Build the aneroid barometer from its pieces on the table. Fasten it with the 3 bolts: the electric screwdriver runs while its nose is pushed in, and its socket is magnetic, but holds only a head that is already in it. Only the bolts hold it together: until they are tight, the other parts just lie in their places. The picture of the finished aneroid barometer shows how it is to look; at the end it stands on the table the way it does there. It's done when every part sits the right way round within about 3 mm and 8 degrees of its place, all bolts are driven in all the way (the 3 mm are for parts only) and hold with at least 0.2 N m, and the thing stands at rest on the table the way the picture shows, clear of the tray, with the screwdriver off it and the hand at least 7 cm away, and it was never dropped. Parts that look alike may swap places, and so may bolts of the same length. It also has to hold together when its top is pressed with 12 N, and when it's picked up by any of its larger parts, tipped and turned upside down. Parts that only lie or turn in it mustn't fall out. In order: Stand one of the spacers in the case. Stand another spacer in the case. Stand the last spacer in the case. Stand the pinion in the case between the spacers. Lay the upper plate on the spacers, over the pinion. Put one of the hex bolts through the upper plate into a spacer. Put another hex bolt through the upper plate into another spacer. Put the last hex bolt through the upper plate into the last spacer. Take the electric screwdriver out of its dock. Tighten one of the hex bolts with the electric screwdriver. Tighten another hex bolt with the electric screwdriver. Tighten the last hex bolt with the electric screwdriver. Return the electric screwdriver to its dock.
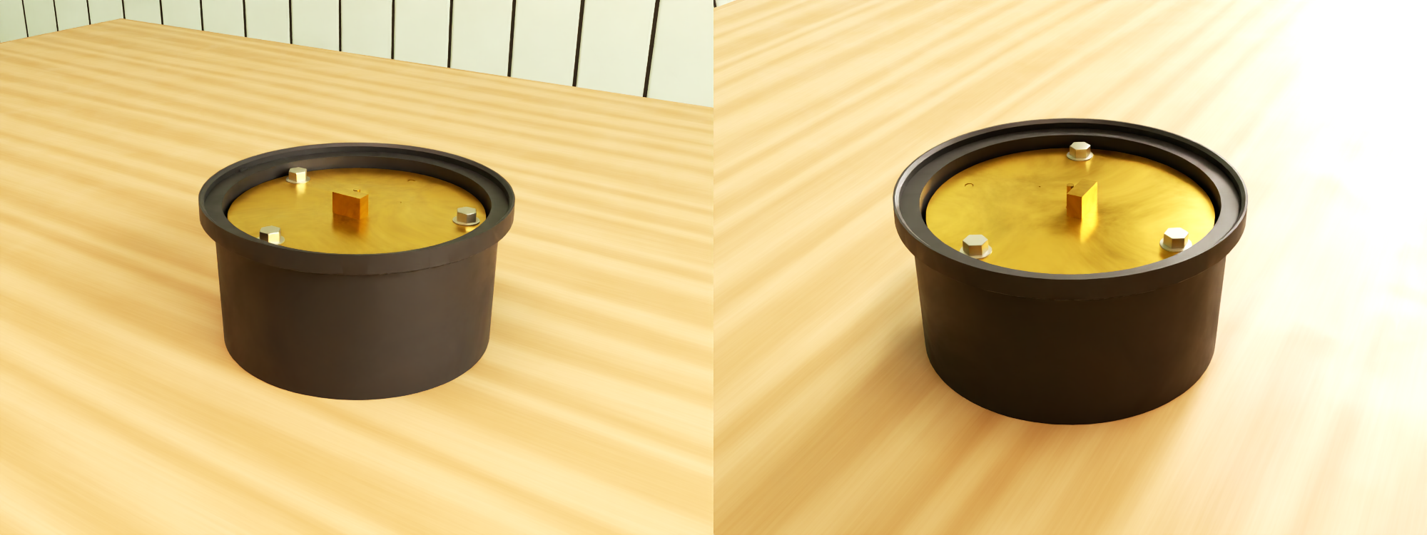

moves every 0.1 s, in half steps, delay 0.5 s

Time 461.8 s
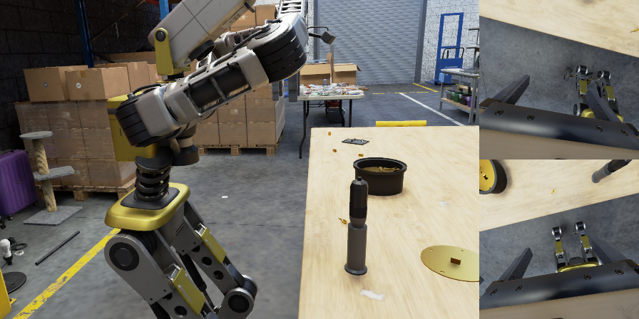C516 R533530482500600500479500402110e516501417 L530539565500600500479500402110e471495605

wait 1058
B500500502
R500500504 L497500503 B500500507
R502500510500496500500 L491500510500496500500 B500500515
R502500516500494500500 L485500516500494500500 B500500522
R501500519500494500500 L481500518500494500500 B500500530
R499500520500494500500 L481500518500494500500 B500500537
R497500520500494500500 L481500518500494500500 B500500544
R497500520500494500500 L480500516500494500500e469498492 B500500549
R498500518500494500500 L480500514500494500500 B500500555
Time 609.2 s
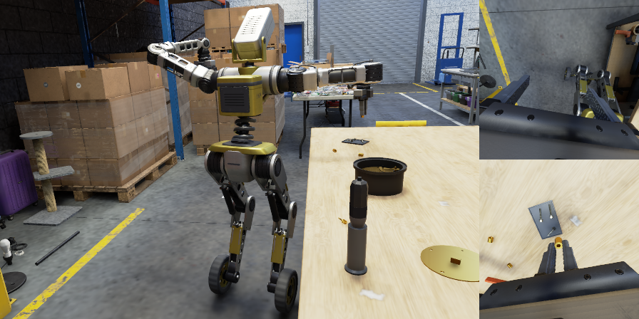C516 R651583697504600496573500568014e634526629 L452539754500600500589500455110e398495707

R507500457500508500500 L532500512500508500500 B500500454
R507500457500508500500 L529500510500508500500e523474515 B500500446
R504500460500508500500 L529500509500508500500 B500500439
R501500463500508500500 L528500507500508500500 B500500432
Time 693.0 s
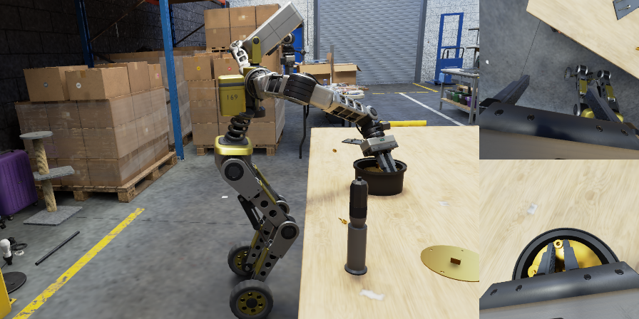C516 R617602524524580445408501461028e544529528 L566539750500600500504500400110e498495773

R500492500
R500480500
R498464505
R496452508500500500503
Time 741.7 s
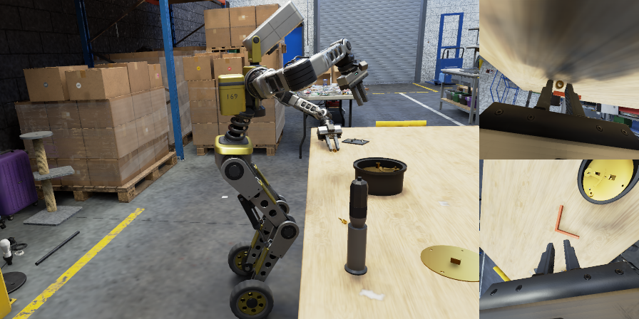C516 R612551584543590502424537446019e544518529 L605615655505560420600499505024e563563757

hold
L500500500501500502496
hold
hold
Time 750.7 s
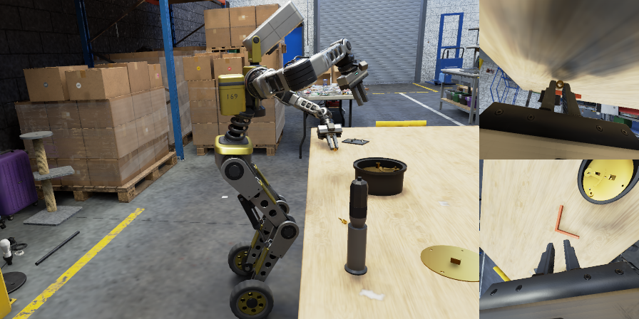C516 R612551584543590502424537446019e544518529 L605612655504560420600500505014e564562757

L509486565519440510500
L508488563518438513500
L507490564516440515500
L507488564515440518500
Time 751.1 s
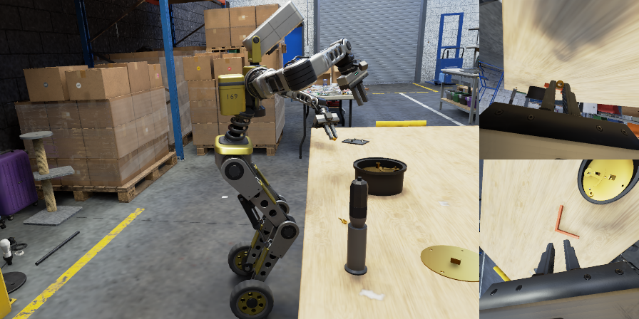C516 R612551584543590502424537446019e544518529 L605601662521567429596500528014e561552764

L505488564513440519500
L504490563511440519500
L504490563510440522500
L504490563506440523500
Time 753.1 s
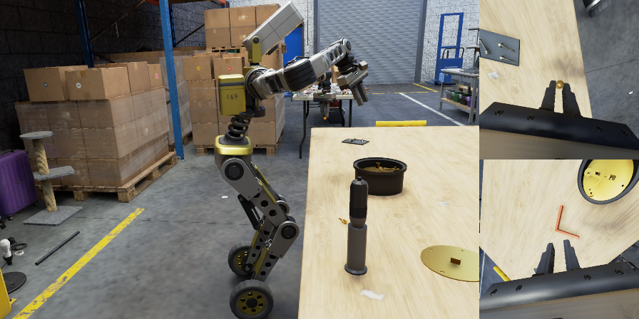C516 R612551584543590502424537446019e544519529 L610588729502600502422500562014e553542773

L501492542485460501500
L502494529489472500500
L502496516496484500500
hold
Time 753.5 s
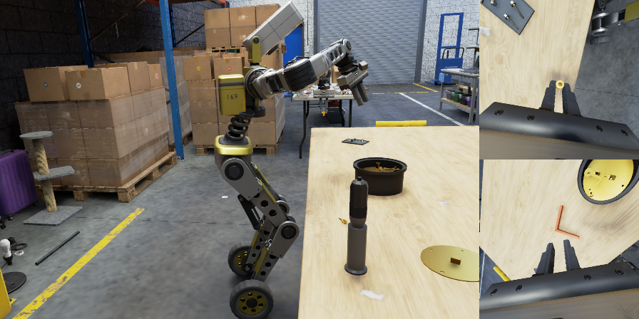C516 R613551584543590502424537446019e544519529 L611585742497599486403500523014e547541777

L500500500500500500500
hold
hold
hold
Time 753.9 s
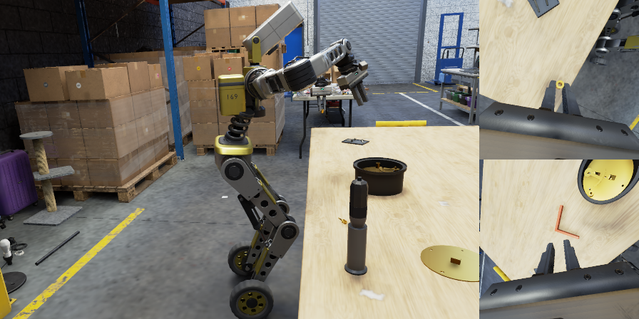C516 R612551584543590502424537446019e544519529 L612583751502597475400500493014e540540780

L500500500
hold
B500500499
R497500497 L503500497 B500500495
R495500491500502500500 L507500491500502500500 B500500489
R490500485500504500500 L513500484500504500500 B500500482
R487500481500506500500 L518500480500506500500e523498492 B500500476
R484500480500506500500e478508493 L520500478500506500500 B500500470
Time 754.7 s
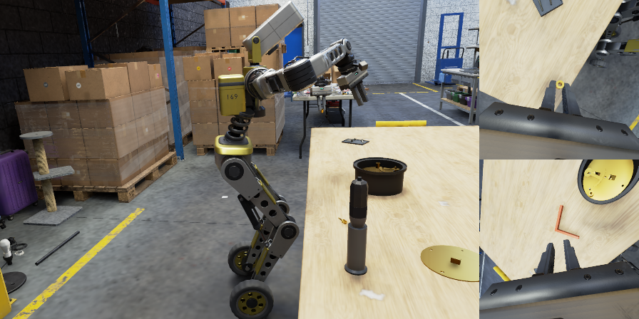C516 R612551584543590502424537446019e544519529 L612583752502597475400500490014e540539780

R484500480500504500500 L517498477500504500500 B500500464
R484500480500504500500 L515498477500504500500 B500500459
R485502482501506502500 L513500478500506500500 B500500454
R486500484500506500500 L513500478499506498500 B500500448
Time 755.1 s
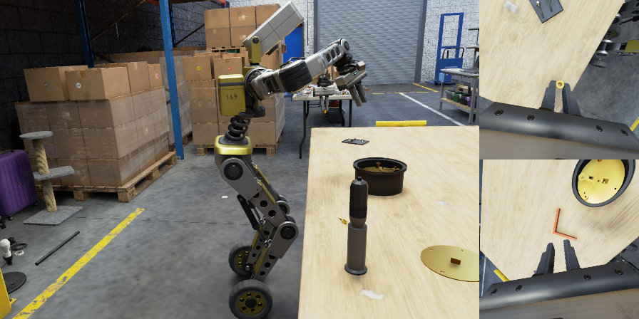C516 R609551580543591500422537450019e539519528 L616583747501597475400500495014e546540778

R484500485500506500500 L513500478499504498500 B500500443
R482500485 L511500479500504500500 B500500439
R485500488500504500500 L508500480500504500500 B500500435
R486500490500504500500 L506500481500504500500 B500500431
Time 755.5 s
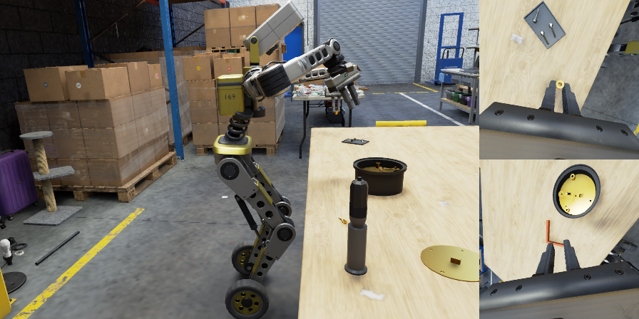C516 R597551566542590494416537461019e521522524 L628583730498597475400500509014e563540770

R484500491500504500500 L506500481500504500500 B500500427
R484500491500504500500 L504500482500504500500 B500500424
R487500494500504500500 L502500482499504498500 B500500421
R488500496500504500500 L501500485 B500500419
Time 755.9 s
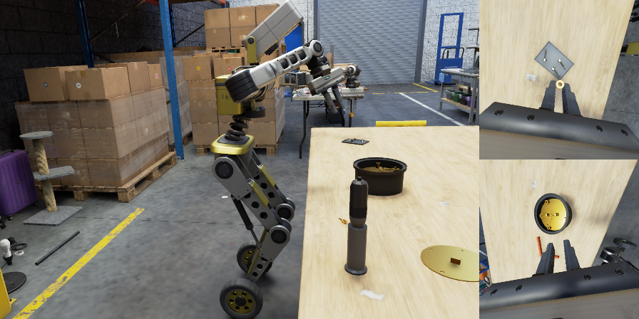C516 R578551549540591486410537479019e496524523 L641583704493597475404500529014e585540756

R489500498 L501500487500502500500 B500500416
R489500498500502500500 L500498489500502500500 B500500415
R491500499 L498498490 B500500414
R494500500501502502500 L498500494500502500500 B500500413
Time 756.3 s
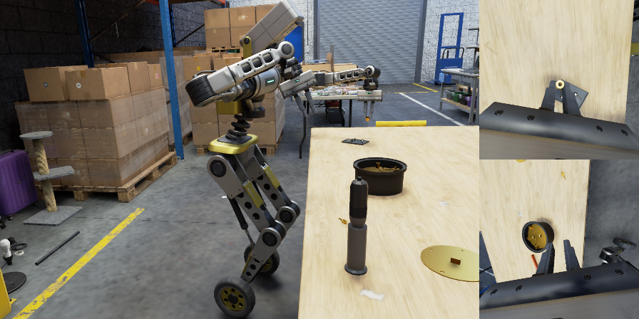C516 R550551534536590477407537501019e465526529 L649583670487597478414500551014e606541733

R496498500 L499500496 B500500412
L499500496 B500500413
B500500414
R502502499 L501500502 B500500414
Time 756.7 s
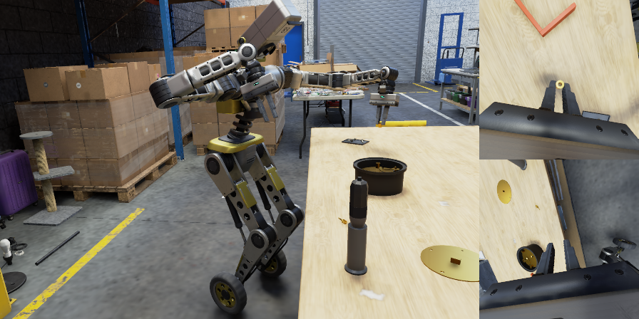C516 R517551527529590468411537526019e434528544 L648583631481597482431500572014e623541703

B500500415
R504500499 L502500506 B500500418
R508498497500498500500 L505500507499498498500 B500500421
R509500497 L507500508 B500500423
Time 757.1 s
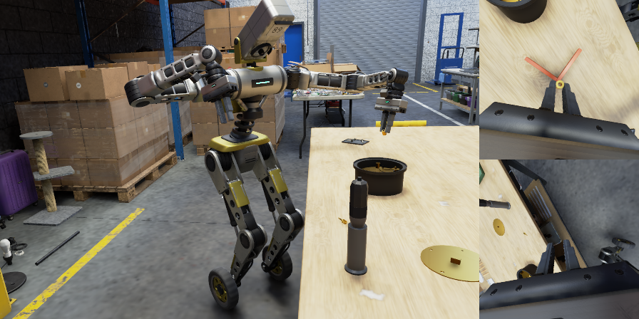C516 R483551528519591462421537549019e408528566 L637583594477597488452500588014e632541670

R509500497500498500500 L507500508500498500500 B500500426
R509500495500498500500 L510500509500498500500 B500500429
R511500494500498500500 L512500510500496500500 B500500433
R512500491500496500500 L512500510 B500500437
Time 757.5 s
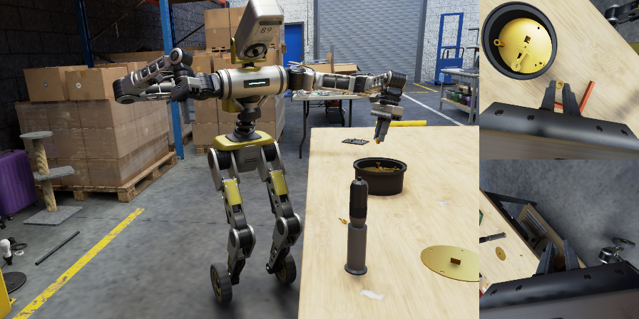C516 R453551538509591459435537567019e389528593 L618583564475597494476500597014e632541639

R514500491 L515500512500496500500 B500500442
R515500488500496500500 L517500511500496500500 B500500447
R514500486500496500500 L519500512501496502500 B500500452
R514500486500494500500 L519500512501496502500 B500500457
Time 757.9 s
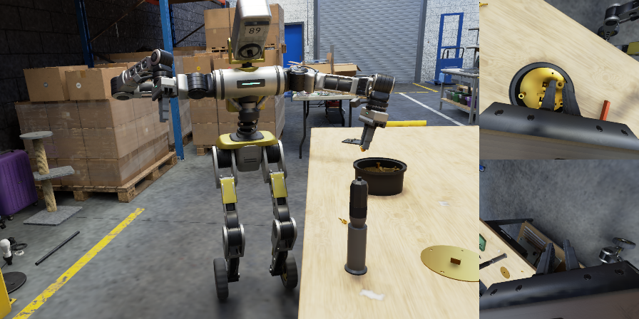C516 R430551551500591458451537579019e379526618 L598583542475597499496500600014e627541613

R514500486 L519500512500494500500 B500500462
R515500484500496500500 L522500513 B500500468
R516500481500494500500 L524500512500494500500 B500500474
R516500481500494500500 L526500512500494500500 B500500480
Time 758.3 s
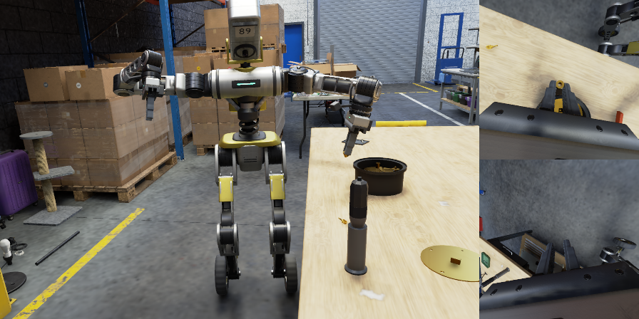C516 R416551563494591458463537585019e375525638 L580583530475597502511500599014e620541595

R517500483500494500500 L526500512500494500500 B500500486
R516500481500494500500 L526498512500494500500 B500500492
R516500481498494501500 L526500512500494500500
R515500484498496501500 L521500511500496500500
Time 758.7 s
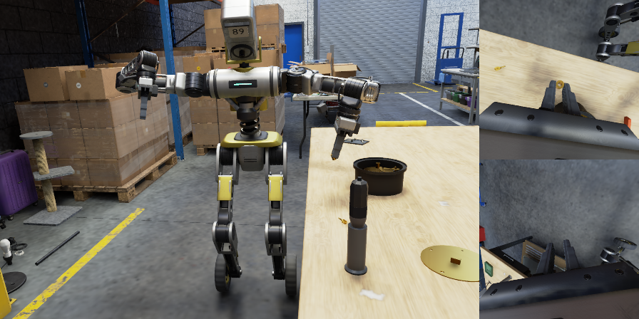C516 R409551571491591459470537588019e374523650 L570583524475597505519500598014e616540586

R510498488500496500500 L516500509
R505498492 L510500505500498500500
L505500502
hold
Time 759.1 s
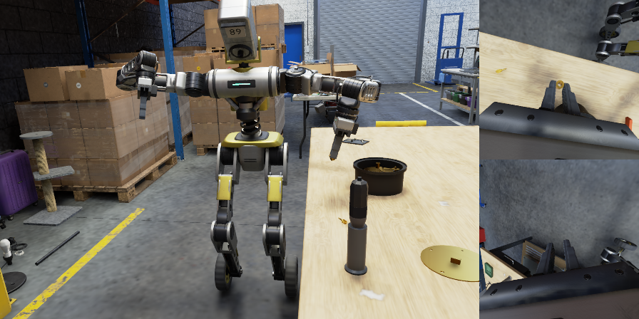C516 R408551571491591459470537588019e375520651 L569583524475597505519500598014e616539585

hold
hold
hold
hold
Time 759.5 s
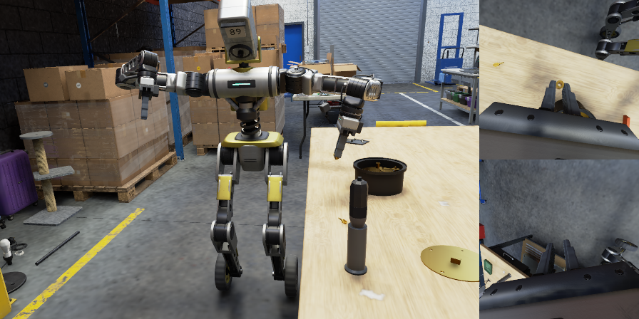C516 R411551568492591459468537587019e375519648 L573583526475597504516500599014e618538588

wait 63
L505500502501500502500
L515502507500500506500
L529506515502500512500
L545508524503500518500
L560510529505500524500
L573510535505500530500
L579512539506500534500
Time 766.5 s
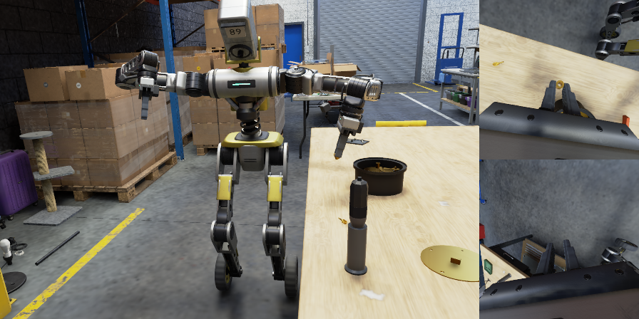C516 R411551568492591458468537587019e375519648 L573583526474597504516500599014e619538589

L579516539505500532500
L563526532505500526500
L537544518503500514500
L514552508502500506500
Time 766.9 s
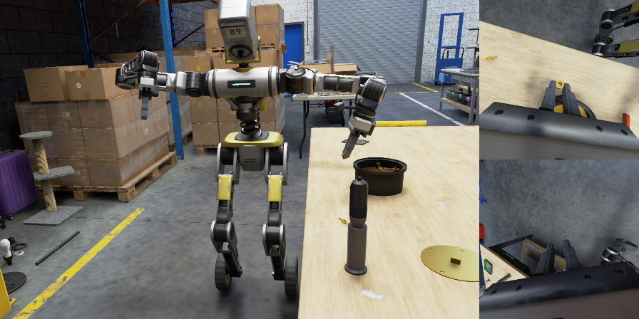C516 R411551568492591458468537587019e375519648 L582585531462592506516500599014e623537597

L503544501
L500528500
hold
hold
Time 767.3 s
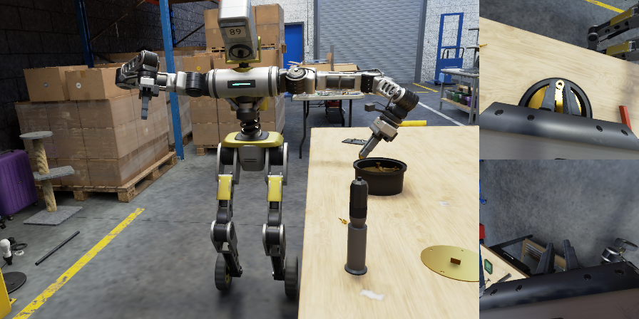C516 R411551568492591458468537587019e375519648 L598589538442581509516500599014e627534605

hold
hold
hold
hold
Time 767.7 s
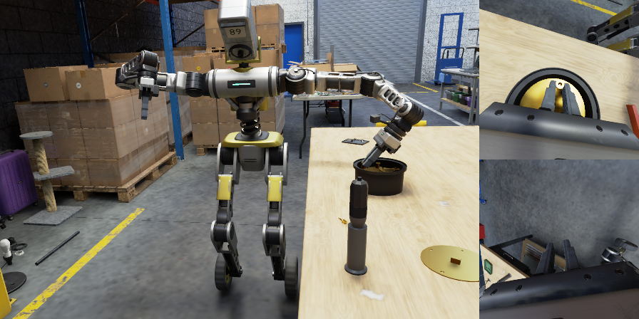C516 R411551568492591458468537587019e375519648 L600597539440579510516500599014e627536604

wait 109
L496506501
L491518503
L487526505
L490520502501500497500
hold
hold
